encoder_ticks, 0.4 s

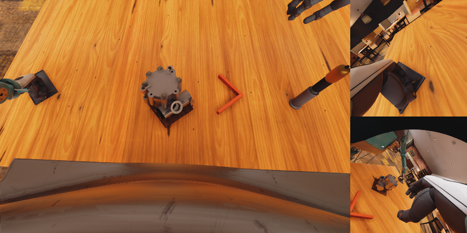R joints 65 34 -9 59 95 -113 -86, 535 -298 309, 14 40 -90, -22 90 37, 48, tips 15 16 124, 21 78 125, 4 79 125. L joints 17 67 -36 76 51 -28 40, 461 546 2, 4 -9 -99, -92 -40 0, 0, tips 18 -36 105, 19 -57 106, 7 -43 72. Torso joints 321. Base. Head 3 66. Camera 122 3 592, 40 2 -92, 4 -100 0
2783,2431,1944,2715,3126,763,1065,48,15,16,124,21,78,125,4,79,125,2245,2806,1643,2911,2630,1726,2505,0,18,-36,105,19,-57,106,7,-43,72,321,0,0,2048,2077,2803

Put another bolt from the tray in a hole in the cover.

2783,2431,1944,2714,3126,763,1065,48,15,15,124,21,78,125,4,79,125,2256,2804,1630,2896,2665,1740,2459,3,18,-33,107,19,-60,108,7,-43,74,320,0,0,2048,2077,2803
